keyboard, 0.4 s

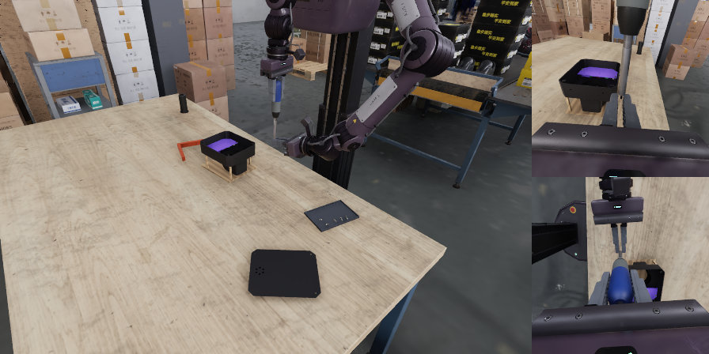R 37 325 969, 0 100 1, -64 0 -77, 30. L 44 487 962, -73 22 64, 66 0 75, 7. Base. Camera 1394, 1 55 83, 100 -1 0

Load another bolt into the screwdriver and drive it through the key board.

R> a1 w1 x30 L> d5 f3 s5 l1
